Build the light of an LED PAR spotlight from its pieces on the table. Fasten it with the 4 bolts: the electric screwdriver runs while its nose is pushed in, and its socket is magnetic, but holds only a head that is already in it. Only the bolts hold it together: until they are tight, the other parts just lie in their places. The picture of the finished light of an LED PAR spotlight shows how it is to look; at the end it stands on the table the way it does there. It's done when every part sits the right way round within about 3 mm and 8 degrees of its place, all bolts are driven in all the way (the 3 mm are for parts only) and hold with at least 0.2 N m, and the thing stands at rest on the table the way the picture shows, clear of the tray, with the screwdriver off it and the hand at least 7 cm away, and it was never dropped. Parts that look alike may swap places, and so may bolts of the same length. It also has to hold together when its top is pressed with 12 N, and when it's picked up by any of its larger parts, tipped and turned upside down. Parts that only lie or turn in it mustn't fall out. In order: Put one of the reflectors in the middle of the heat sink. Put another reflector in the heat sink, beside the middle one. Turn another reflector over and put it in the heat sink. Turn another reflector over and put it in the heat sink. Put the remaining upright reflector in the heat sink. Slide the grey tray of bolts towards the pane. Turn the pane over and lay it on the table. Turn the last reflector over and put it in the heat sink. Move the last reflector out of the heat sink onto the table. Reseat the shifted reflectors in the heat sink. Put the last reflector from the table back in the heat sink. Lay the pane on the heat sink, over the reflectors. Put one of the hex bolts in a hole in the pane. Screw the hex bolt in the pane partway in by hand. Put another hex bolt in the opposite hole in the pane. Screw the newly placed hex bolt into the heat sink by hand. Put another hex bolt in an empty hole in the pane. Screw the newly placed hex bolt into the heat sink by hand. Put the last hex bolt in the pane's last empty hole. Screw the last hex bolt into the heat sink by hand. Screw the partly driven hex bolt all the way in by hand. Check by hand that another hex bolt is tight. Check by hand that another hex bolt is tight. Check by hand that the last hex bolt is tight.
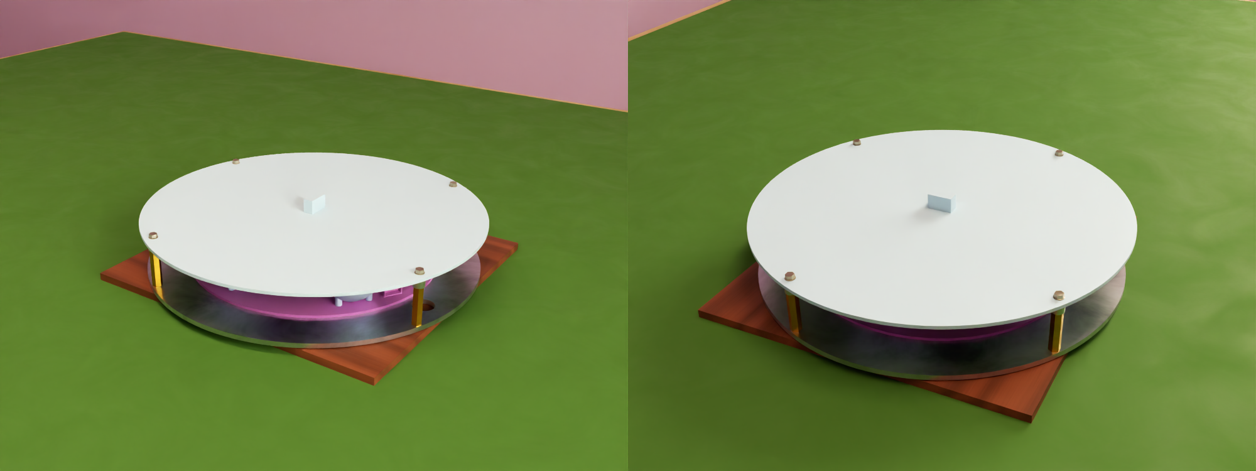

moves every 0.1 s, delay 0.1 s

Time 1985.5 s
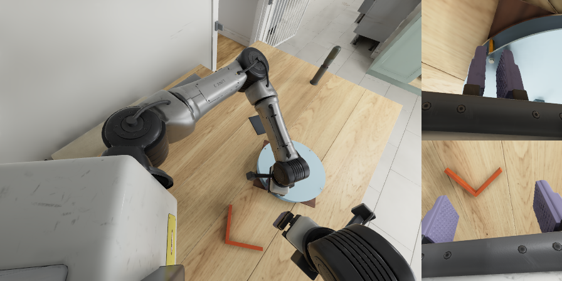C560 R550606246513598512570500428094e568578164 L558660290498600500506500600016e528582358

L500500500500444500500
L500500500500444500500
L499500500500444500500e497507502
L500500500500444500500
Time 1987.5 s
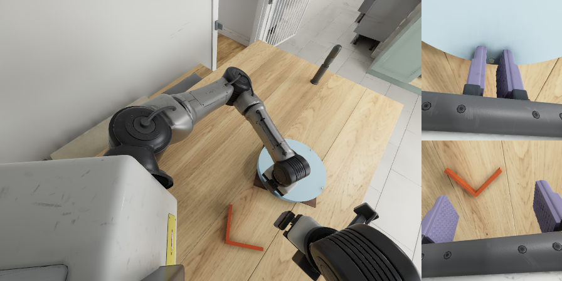C560 R550605246513598512570500428094e568577165 L560659290501600501573500432016e520599360

L500500500500444500500
L500501500500451500500
L500500500500471500500e499503500
L500500500500489500500
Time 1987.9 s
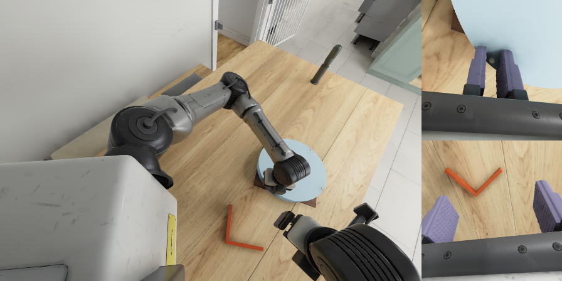C560 R550605246513598512570500428094e568577165 L559659290500600501599501490016e518603359

hold
hold
hold
hold
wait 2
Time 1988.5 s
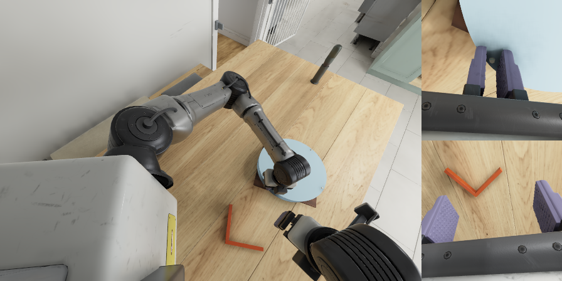C560 R550605246513598512570500428094e568577164 L559659290500600501600500491016e518602359

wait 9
L500500500500500500484
hold
hold
hold
hold
L500500500
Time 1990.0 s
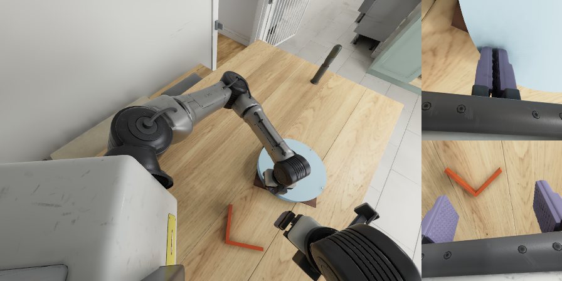C560 R550605246513598512570500428094e568577164 L559659290500600501600500491005e518602359

hold
L500502500
L499505500
L498507500
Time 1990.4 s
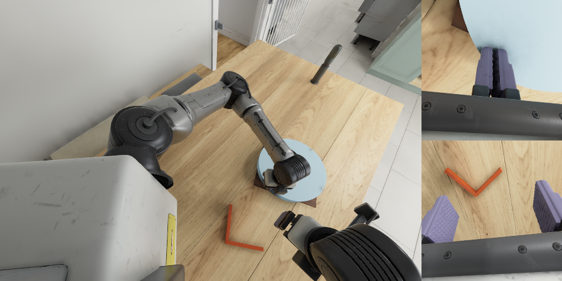C560 R550605246513598512570500428094e568577164 L559659290500600501600500492004e518602359

L498509500
L497510501
L497511501
hold
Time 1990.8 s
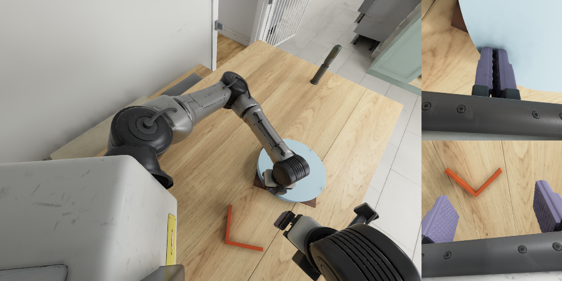C560 R550605246513598512570500428094e568577164 L559659290500600501600500491005e518603359

hold
hold
hold
hold
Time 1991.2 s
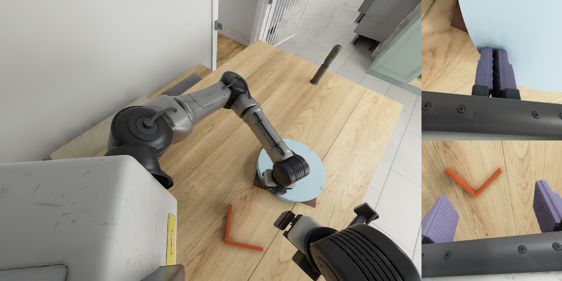C560 R550605246513598512570500428094e568577164 L559659290500600501600500491005e518603359

hold
hold
hold
hold
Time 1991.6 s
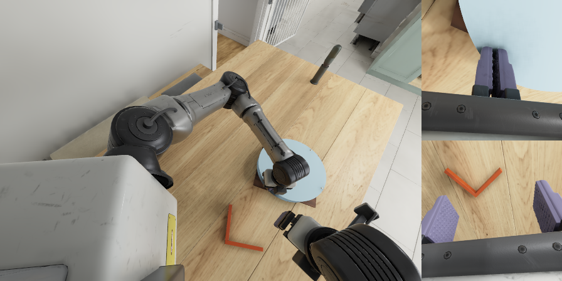C560 R550605246513598512570500428094e568577164 L559659290500600501600500491005e518603359

hold
hold
L497513501
L496515500
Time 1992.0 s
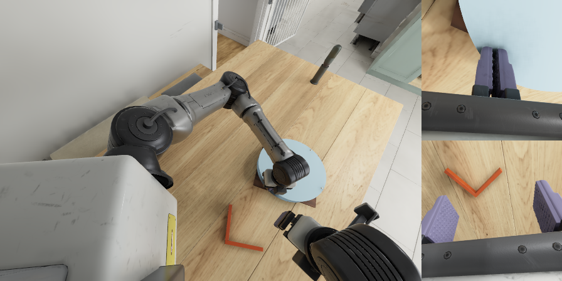C560 R550605246513598512570500428094e568577164 L559659290500600501600500491005e518603359

L496517500
L495518500500501501500
L495519500501516501500
L496519500501537501500
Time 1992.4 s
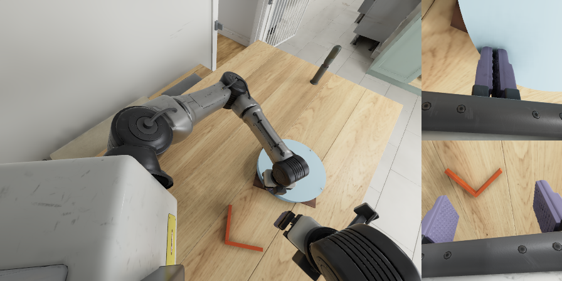C560 R550605246513598512570500428094e568577164 L559659290501600501599499484005e518603359

L496519500501551501500
L496519501501555501500e504495500
L496519501501556501500
L496520500501557501500
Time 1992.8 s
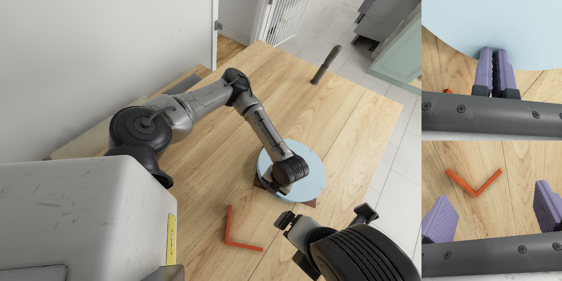C560 R550605246513598512570500428094e568577164 L560659289502600500562499422005e520598360

L496520500501556501500e505496498
L496519500501555501500
L496516500500540501500
L497511500500520501500
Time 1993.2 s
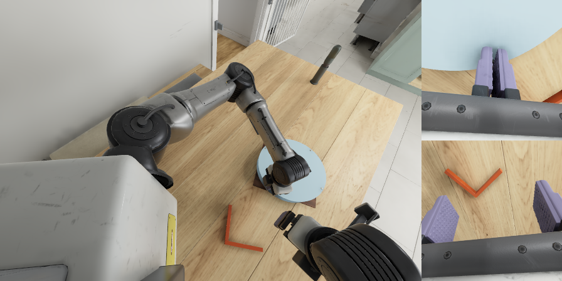C560 R550605246513598512570500428094e568577164 L560659289502600499496499400005e521594360

L498506500
L499502500
L499500500
L499499499501501501515
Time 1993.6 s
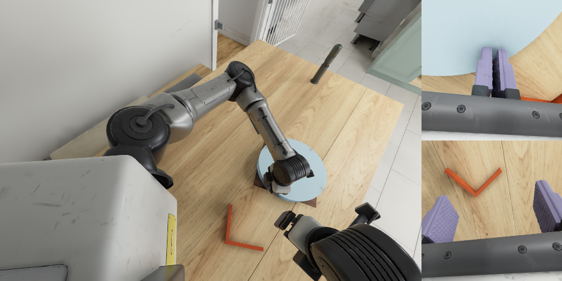C560 R550604246513598512570500428094e568577165 L560658289502600499492499400005e522594360

L499499499501501501511
L499499499500500501500
hold
hold
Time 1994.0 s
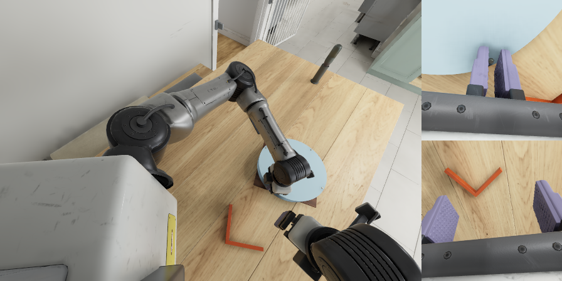C560 R550604246513598512570500428094e568577165 L560658289502600500492500400020e522594360

hold
hold
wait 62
L500500500500500500508
L502494501500499500500
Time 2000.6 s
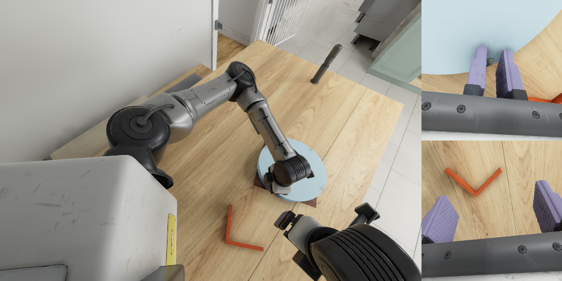C560 R550605246513598512570500428094e568577165 L560658289501600500492500400016e522594360

L504484501500496500500
L510481500500488500500
L518487498500479500500
L524494497500472500500
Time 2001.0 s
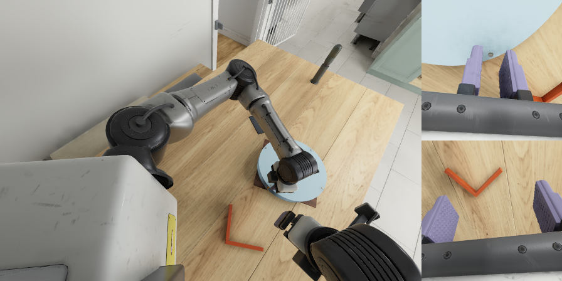C560 R550605246513598512570500428094e568577165 L564652289501600500508500400024e524592359

L527497498500469500500e512500490
L527499499500469500500
L527500499500469500500
L527501499500469500500
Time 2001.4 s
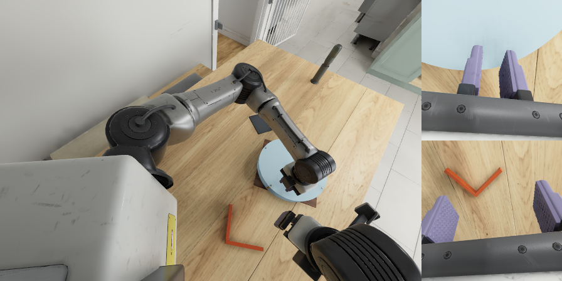C560 R550605246513598512570500428094e568577165 L575652289501600500550500414024e528593355

L526501499500469500500
L527500499500470500500
L527499498500470499500
L528499498500469499500e512500486
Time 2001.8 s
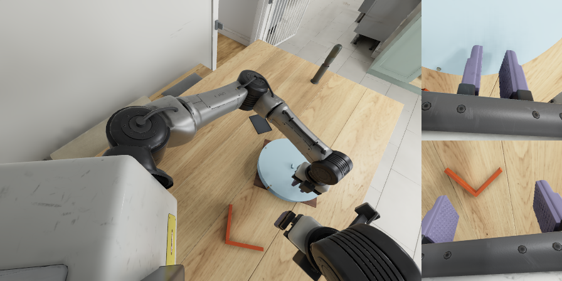C560 R550605246513598512570500428094e568577165 L586652288500600501582500443024e533595349

L528499499500469500500
L528499499500469500500
L527500499500469500500
L525501498501470499500
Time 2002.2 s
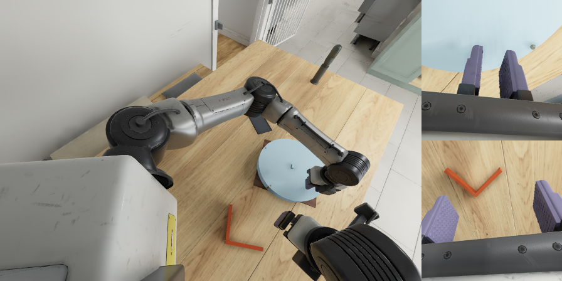C560 R550605246513598512570500428094e568577165 L598652288499600500599501485024e538596343

L523500499501472499500
L519501499500477500500
L515502499500483500500
L510503498500488499500
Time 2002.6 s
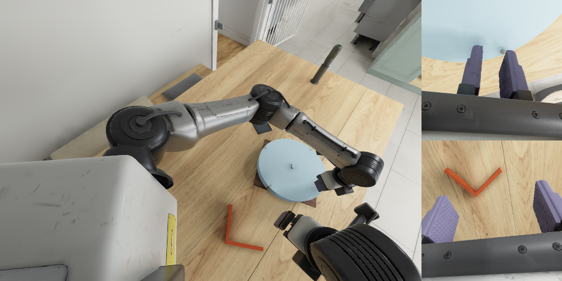C560 R550605246513598512570500428094e568577165 L606652287499600501598501519024e542598337

L507503499500492499500
L505504500500495500500
L504504500500497500500
L502504500
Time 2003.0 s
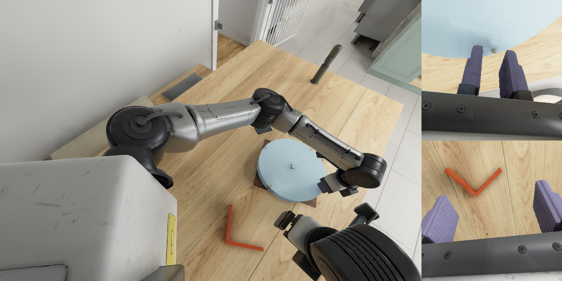C560 R550605246513598512570500428094e568577165 L608654287499600501596500528024e542599334

L500503500
L500502500
Le501497500
hold
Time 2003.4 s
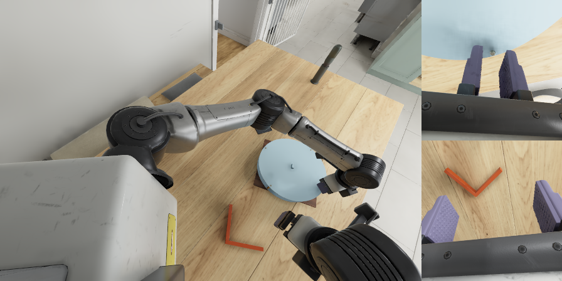C560 R550605246513598512570500428094e568577165 L608655287499600501596500528024e543599334

hold
hold
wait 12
L500501500500499500492
L500503500
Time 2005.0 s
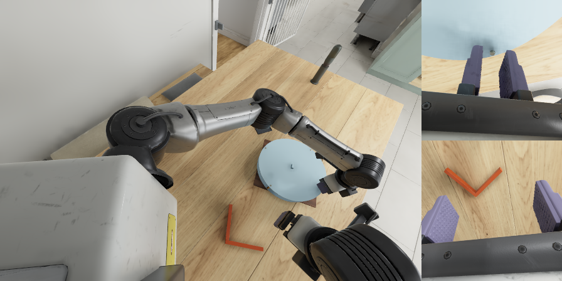C560 R550605246513598512570500428094e568577164 L608655287500600501596500529024e543598334

L501506500500500500500
L501506500
L501504500
L500503500
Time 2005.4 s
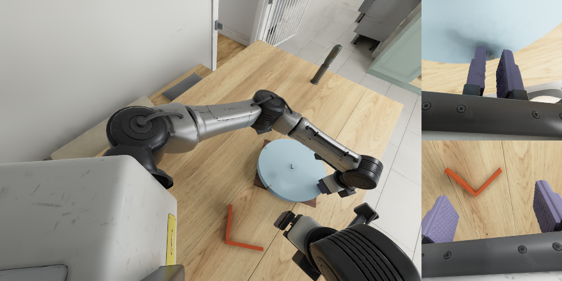C560 R550605246513598512570500428094e568577164 L608657287500600501596500529016e543599334

L500503500
hold
L500501500
hold
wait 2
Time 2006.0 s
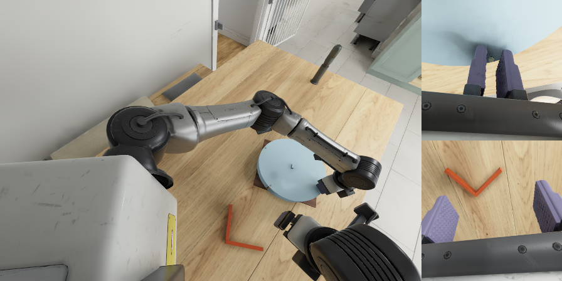C560 R550605246513598512570500428094e568577164 L608658287500600501596500529016e543600334

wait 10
L500500500500501500500
L500500500500506500500
L500500500500513500500
L500500500500522500500
L500500500500529500500
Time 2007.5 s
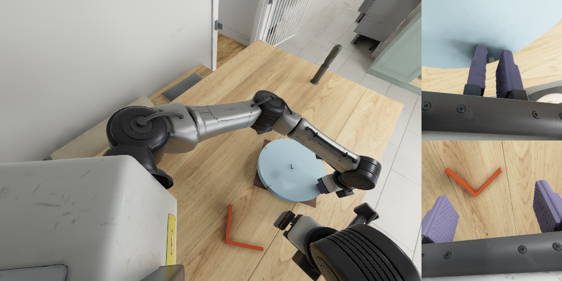C560 R550605246513598512570500428094e568577164 L608658287500600501599500511016e543600334

L500500500500533500500
L501500500500532500500e502494501
L501500500500522500500
hold
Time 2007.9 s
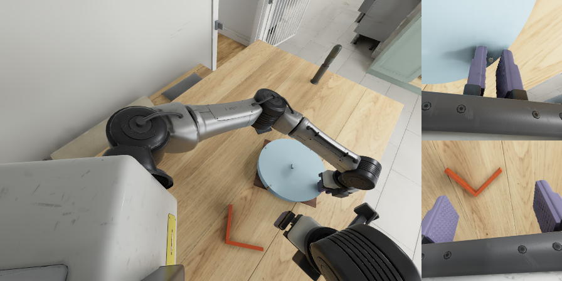C560 R550605246513598512570500428094e568577164 L609658287501600501595500470016e543598334

hold
hold
hold
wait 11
L500500500500497500500
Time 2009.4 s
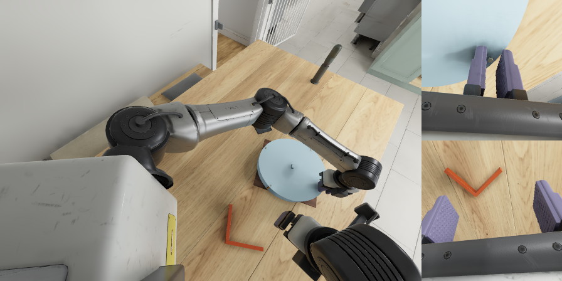C560 R550605246513598512570500428094e568577164 L609658287500600501595500469016e543598334

L500499500500490500500
L500499500500481500500
L500500500500472500500
L500500500500466500500
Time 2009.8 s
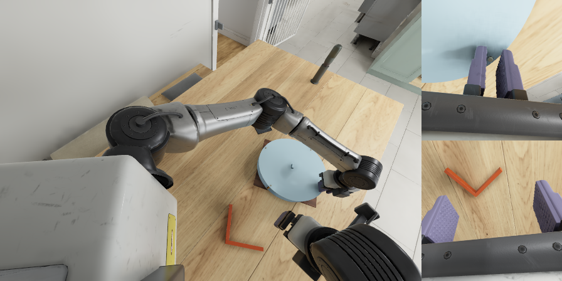C560 R550605246513598512570500428094e568577164 L609657287500600501599500487016e543599334

L500500500500464500500e500502499
L500500500500471500500
hold
L500500500500496500500
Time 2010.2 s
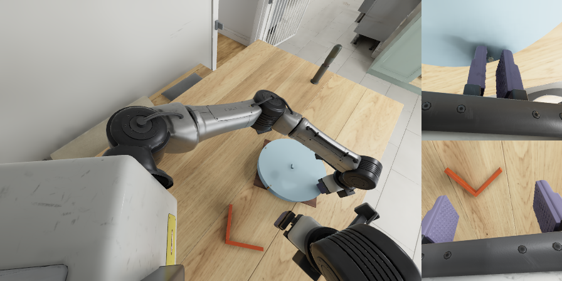C560 R550605246513598512570500428094e568577164 L609658287499600501595500531016e543600333

hold
hold
hold
hold
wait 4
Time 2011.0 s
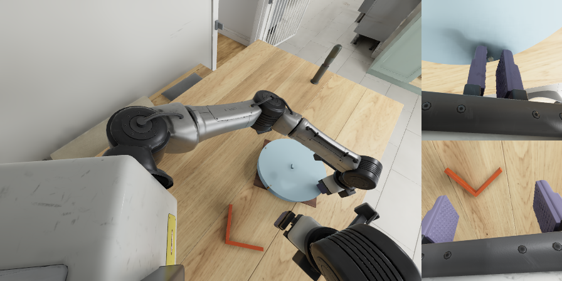C560 R550605246513598512570500428094e568577164 L609658287499600501595500532016e543600333

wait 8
L500501500
L500501500500500500484
L499501500
hold
L500501501
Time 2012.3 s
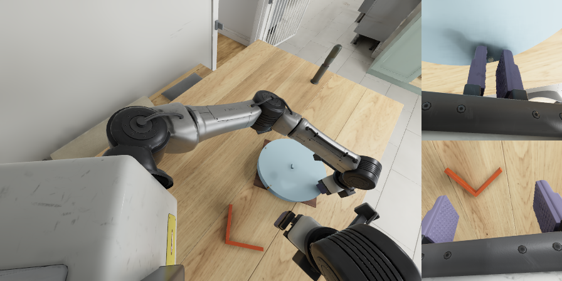C560 R550605246513598512570500428094e568577164 L608658287499600501595500532007e543600334

hold
hold
hold
L500501500500514500500
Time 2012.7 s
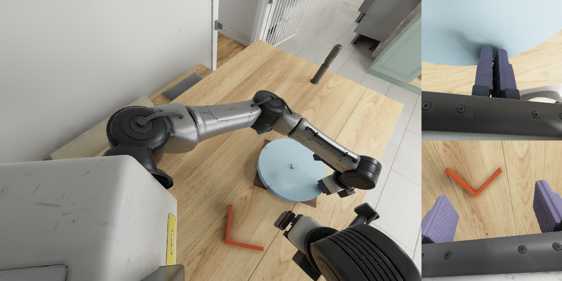C560 R550605246513598512570500428094e568577165 L608658287499600501595501532005e543600334

L500501500500536500500
L500501500500551500500
L500501500500556500500e502492502
L501501500500556500500
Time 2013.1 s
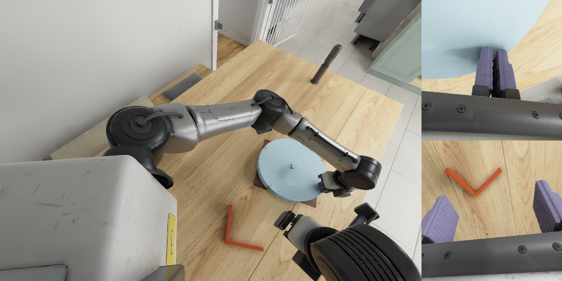C560 R550605246513598512570500428094e568577165 L609658287500600501595500470005e543598334

L501501500500556500500
L501501500500556499500
L501501500500556499500e501493501
L501501500500557500500
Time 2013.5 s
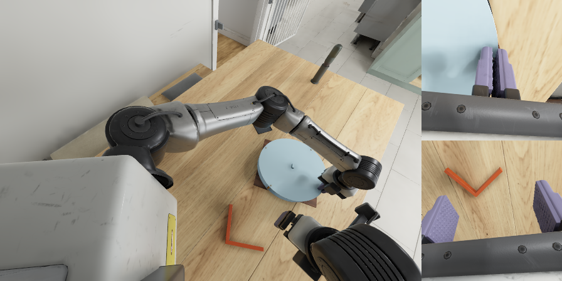C560 R550605246513598512570500428094e568577164 L609658287501600500545500411004e544596334

L501501500500556500500
L501501500500556500500
L501501500500556499500e502494501
L501501500500556499500
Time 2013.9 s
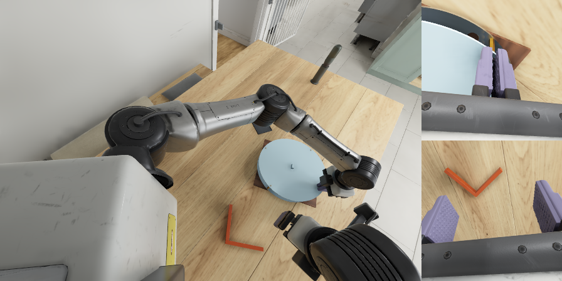C560 R550605246513598512570500428094e568577164 L609658286501600499467500406004e544594334

L501501500500556500500
L501501500500556500500
L501501500500556500500e502495500
L500501499500557499500
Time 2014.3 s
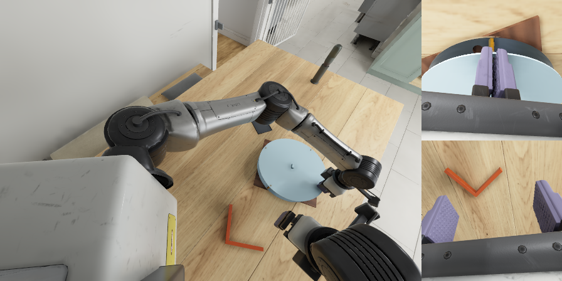C560 R550605246513598512570500428094e568577165 L608658286500600499409500459005e545591334

L500501499500556500500
L500500499499556500500
L500501499499556500500e501495499
L500500499500556500500
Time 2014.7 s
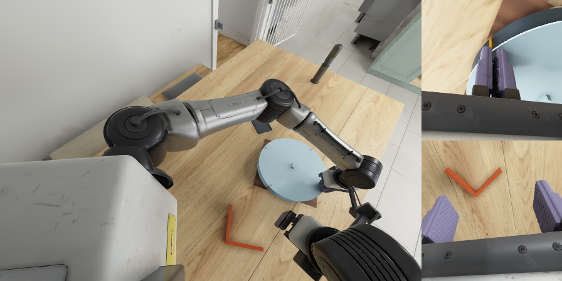C560 R550604246513598512570500428094e568577165 L608658286500600498407501537004e545590335

L500500499500557500500
L500500500500557500500
L499500500500556500500e501496500
L499500500500556500500
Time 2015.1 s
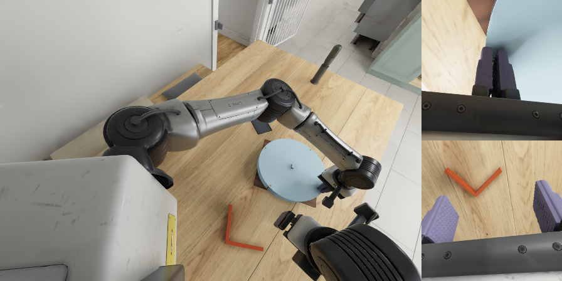C560 R550605246513598512570500428094e568577164 L608658287499600499463501593004e546589334

L499500500500556500514
L499500500500542500511
L499500500500521500500
hold
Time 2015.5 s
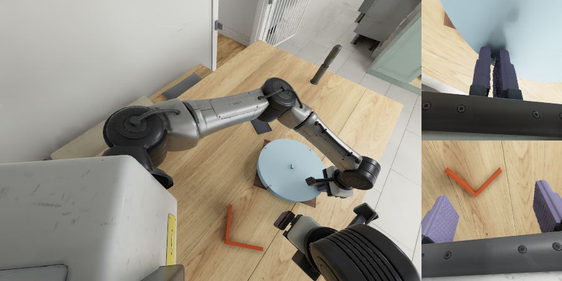C560 R550605246513598512570500428094e568577164 L608659287499600500520500598017e546589334

hold
L501500500500485501500e501498499
L500500500500464501500
L500500500500449500500
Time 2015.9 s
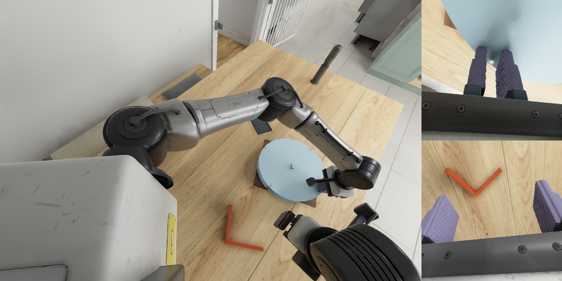C560 R550605246513598512570500428094e568577164 L608658287498600499497501600015e546588334

L500501500500444500500e499502501
L500501500500444500500
L501500500500444500500
L500499500500444500500
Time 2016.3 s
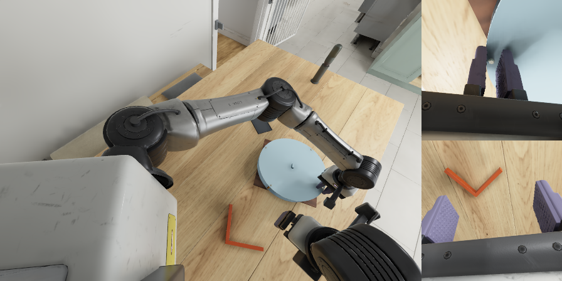C560 R550604246513598512570500428094e568577165 L608658286499600498426501568015e546589334

L500501501500444500500e499502500
L500501500500444500500
L500500500500444500500
L500500500500444500500
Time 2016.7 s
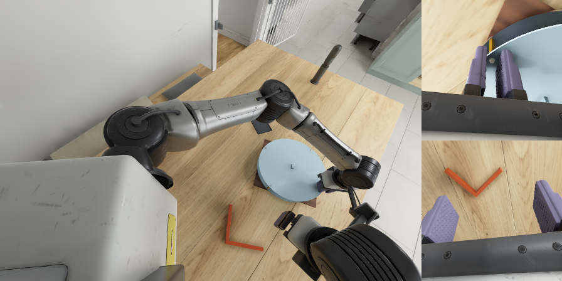C560 R550605246513598512570500428094e568577165 L608658286501600498400500494015e545591335

L500500500500443500500e499502500
L500500500500444500500
L500499500500444500500
L500500500500444501500
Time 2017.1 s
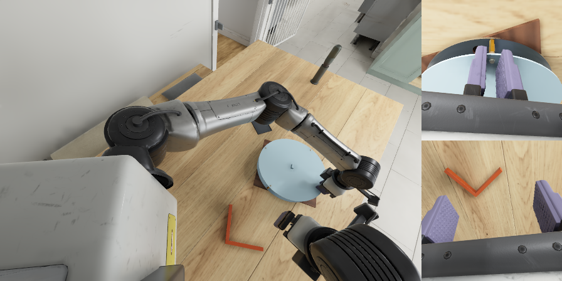C560 R550605246513598512570500428094e568577164 L609658286502600499435500424015e544593335

L500500500500443500500e500503500
L500500500500444500500
L500500500500444500500
L500500500500443500500
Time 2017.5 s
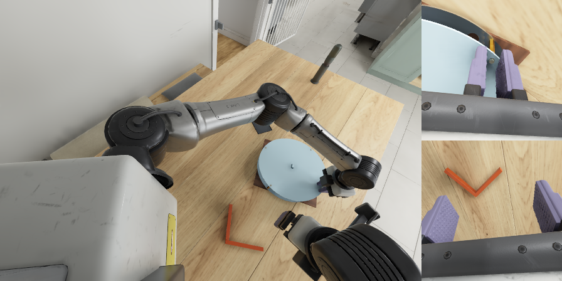C560 R550605246513598512570500428094e568577164 L609658287501600500510500401015e544594334

L500500499500444500500e499503499
L499500499500444500500
L500500500500443500500
L500501500500444500500e498506500
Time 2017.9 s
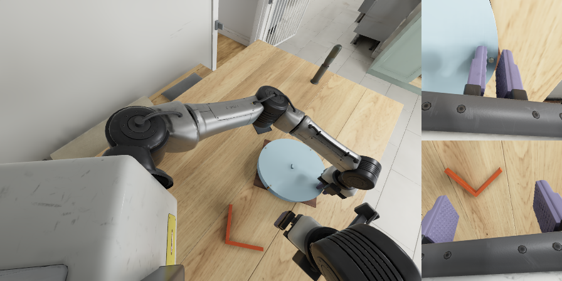C560 R550605246513598512570500428094e568577165 L609658287501600501579500439015e543597334

L500500500500444500500
L500499500500444500500
L500500500500444500500e498505499
L500501500500457500500
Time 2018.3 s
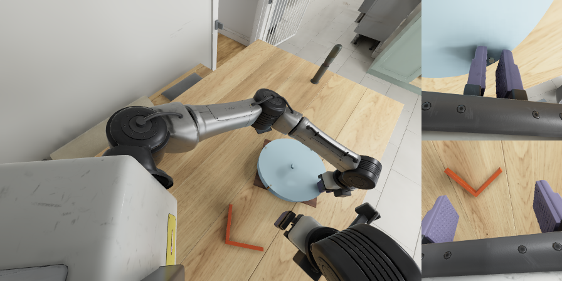C560 R550605246513598512570500428094e568577165 L608658287499600501599501514015e543599334

L500500500500479500500
hold
hold
hold
hold
